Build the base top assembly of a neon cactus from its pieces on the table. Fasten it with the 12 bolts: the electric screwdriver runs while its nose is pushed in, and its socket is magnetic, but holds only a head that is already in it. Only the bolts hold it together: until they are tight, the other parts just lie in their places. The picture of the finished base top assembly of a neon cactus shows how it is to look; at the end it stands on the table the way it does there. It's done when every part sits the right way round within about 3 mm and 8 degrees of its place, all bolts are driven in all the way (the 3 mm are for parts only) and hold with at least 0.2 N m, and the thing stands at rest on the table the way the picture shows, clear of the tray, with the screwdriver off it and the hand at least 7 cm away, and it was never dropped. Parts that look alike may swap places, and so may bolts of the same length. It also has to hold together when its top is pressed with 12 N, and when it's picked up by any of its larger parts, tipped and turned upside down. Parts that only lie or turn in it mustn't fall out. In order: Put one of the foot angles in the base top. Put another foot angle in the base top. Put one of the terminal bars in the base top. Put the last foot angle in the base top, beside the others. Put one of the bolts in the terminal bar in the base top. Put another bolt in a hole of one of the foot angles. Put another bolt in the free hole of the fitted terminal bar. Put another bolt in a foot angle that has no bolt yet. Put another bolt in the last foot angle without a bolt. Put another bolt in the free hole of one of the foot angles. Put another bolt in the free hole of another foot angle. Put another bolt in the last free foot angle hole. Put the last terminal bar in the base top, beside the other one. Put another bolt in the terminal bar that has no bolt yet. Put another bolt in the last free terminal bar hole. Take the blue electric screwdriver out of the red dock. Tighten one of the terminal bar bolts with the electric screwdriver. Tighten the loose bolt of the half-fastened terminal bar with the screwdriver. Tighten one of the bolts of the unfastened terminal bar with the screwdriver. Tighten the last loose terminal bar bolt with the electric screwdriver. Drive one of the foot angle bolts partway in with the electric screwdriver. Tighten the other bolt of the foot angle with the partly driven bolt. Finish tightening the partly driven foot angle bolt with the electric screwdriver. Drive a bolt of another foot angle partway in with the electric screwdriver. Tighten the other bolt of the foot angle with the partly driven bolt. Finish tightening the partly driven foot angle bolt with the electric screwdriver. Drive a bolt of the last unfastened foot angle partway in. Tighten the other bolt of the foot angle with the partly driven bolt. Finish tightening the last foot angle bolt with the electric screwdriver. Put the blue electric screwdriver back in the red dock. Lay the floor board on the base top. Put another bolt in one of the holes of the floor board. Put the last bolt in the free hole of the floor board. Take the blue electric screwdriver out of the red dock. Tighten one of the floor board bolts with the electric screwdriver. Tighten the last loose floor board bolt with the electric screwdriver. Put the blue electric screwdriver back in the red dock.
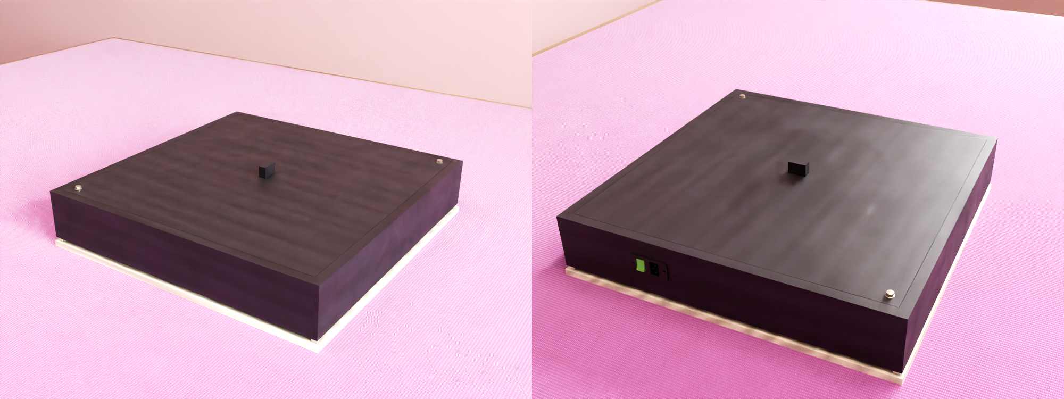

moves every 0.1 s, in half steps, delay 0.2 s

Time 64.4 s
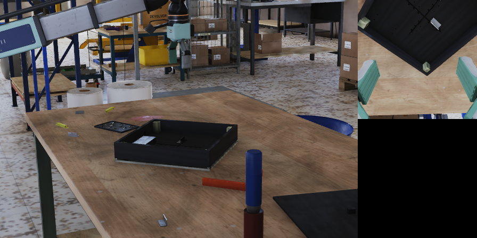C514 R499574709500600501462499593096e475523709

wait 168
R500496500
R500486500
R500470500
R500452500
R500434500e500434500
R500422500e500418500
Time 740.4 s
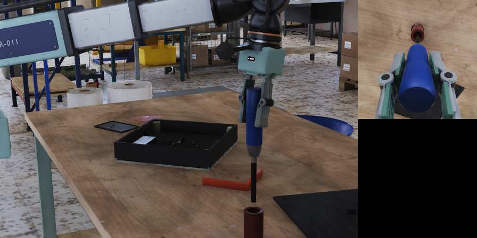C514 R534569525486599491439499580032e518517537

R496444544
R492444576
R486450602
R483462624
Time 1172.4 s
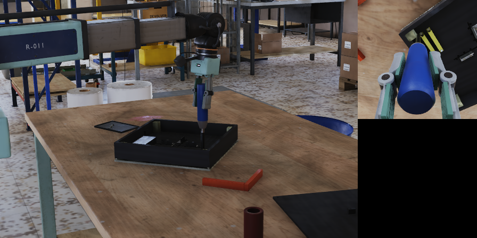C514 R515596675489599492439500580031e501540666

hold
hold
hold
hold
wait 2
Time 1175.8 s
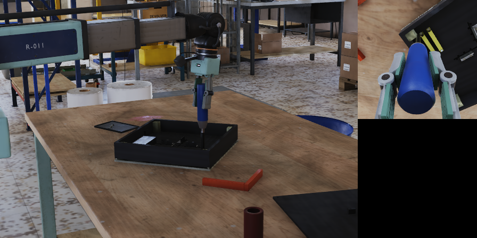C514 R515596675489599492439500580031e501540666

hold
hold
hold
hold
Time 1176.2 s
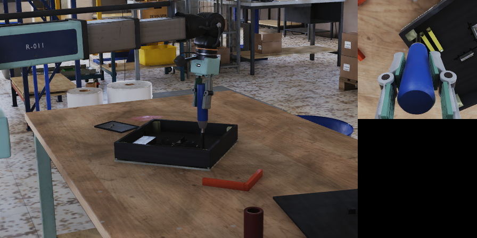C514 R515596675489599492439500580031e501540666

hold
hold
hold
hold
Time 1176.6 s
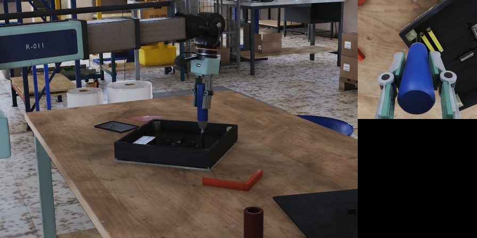C514 R515596675489599492439500580031e501540666

hold
hold
hold
hold
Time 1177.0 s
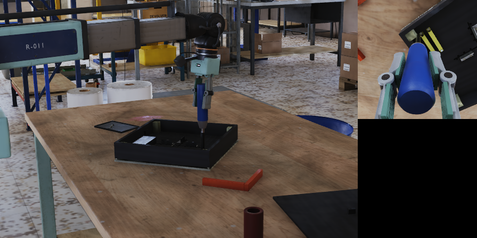C514 R515596675489599492439500580031e501540666

hold
hold
hold
R502498501
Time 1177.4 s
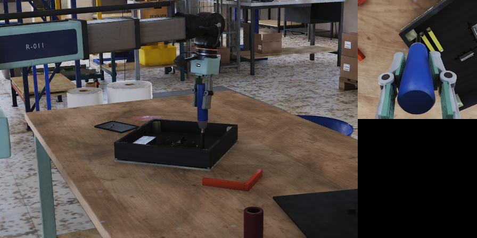C514 R515596675489599492439500580031e501540666

R503496502
R503492502
R503488502
R502484504
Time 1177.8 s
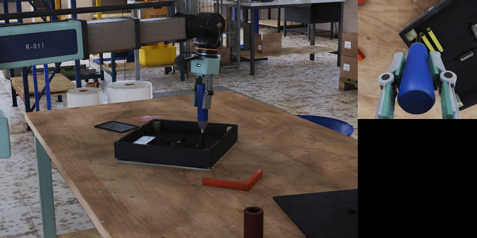C514 R515596675489599492439500580031e501540666

R501486507
R499488511
R496492511
R497494510
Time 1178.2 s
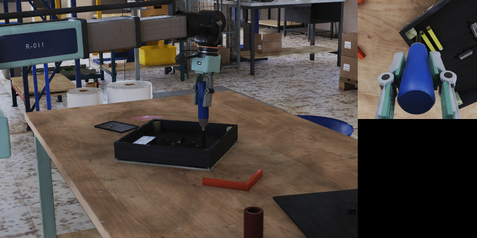C514 R515594676489599492439500580031e501538667

R498496508
hold
hold
hold
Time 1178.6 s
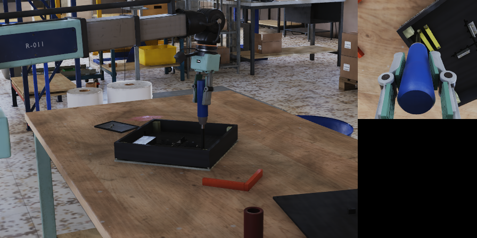C514 R515593678489599492439500580031e501538668

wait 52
R498498496
R495498493
R493498489
R492498486
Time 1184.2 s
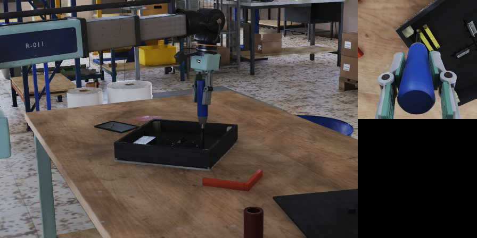C514 R515593678489599492439500580031e501538669

R492498486
R494498485
R494500485
R494500485
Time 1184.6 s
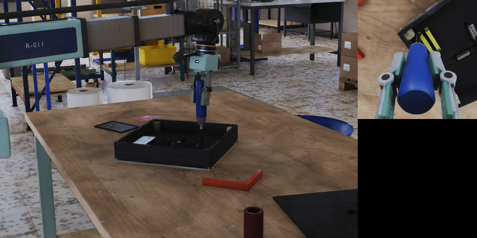C514 R514593676489599492439500580031e500538667

R495502488
R496502491
R498502495
R499502497
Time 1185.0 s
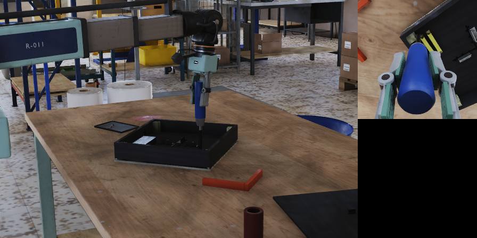C514 R513594674489599492439500580031e499538665

hold
hold
hold
hold
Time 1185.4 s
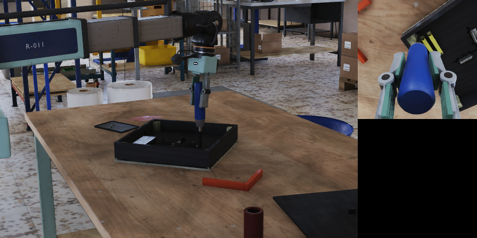C514 R513594673489599492439500580031e499538664

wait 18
R499500497
R499502497
R499504497
R501506498
R500506500
R500506500
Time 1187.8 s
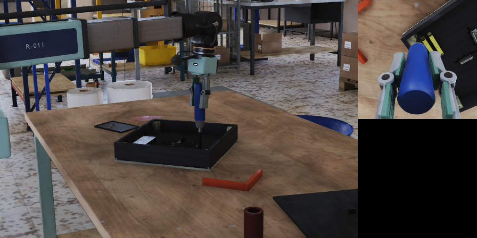C514 R513595673489599492439500580031e498539664

R500504500
hold
R500502500
R500500500
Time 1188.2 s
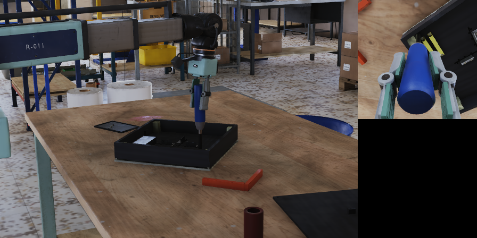C514 R513596673489599492439500580031e498540664

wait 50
R501498503
hold
hold
R501498503
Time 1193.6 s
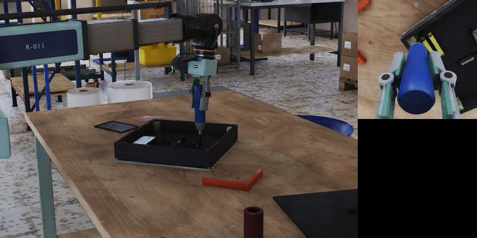C514 R513596673489599492439500580031e499540664

R501498503
hold
R501498503
R501498503
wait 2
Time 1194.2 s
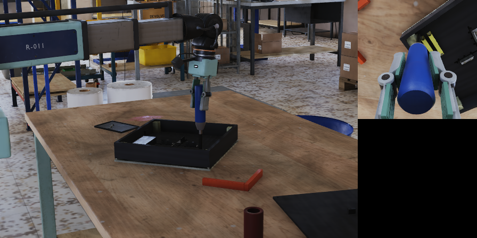C514 R513596674489599492439500580031e499540665

hold
hold
hold
hold
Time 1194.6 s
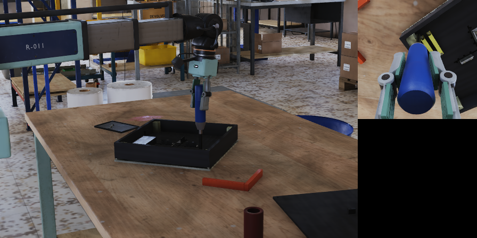C514 R513596674489599492439500580031e499540665

hold
hold
hold
hold
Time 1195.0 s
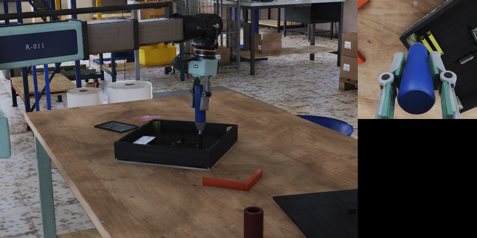C514 R513596674489599492439500580031e499540665

hold
hold
hold
hold
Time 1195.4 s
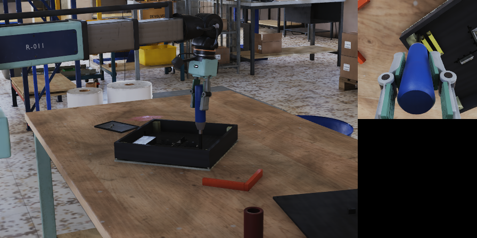C514 R513596674489599492439500580031e499540665

hold
hold
hold
hold
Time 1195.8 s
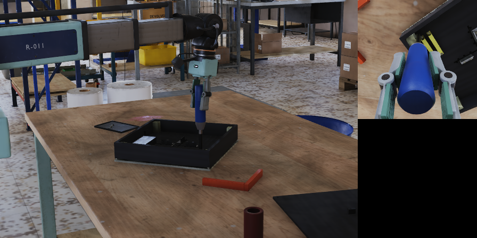C514 R513596674489599492439500580031e499540665

hold
hold
hold
hold
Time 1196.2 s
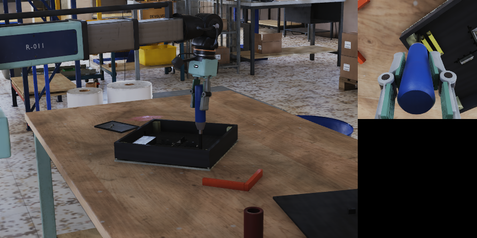C514 R513596674489599492439500580031e499540665

hold
hold
hold
hold
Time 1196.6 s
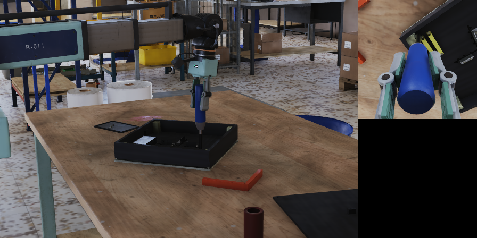C514 R513596674489599492439500580031e499540665

hold
hold
hold
hold
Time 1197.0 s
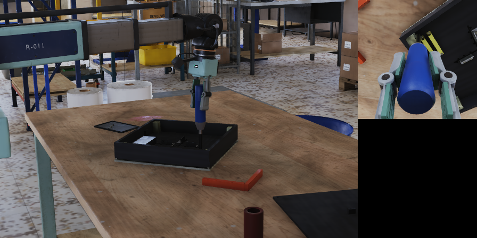C514 R513596674489599492439500580031e499540665

hold
hold
hold
hold
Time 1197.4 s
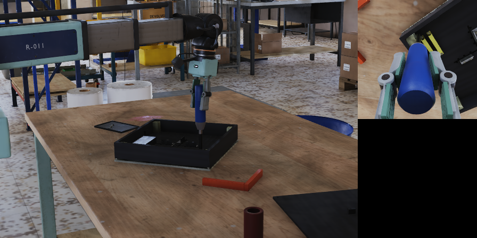C514 R513596674489599492439500580031e499540665

hold
hold
hold
hold
